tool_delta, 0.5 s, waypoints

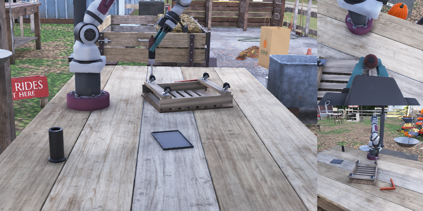R -25 263 1764, -55 82 -16, -28 0 96, 29. Camera 475, 1 28 96, 100 -2 0

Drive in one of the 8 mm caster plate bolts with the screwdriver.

R500500501500500500471
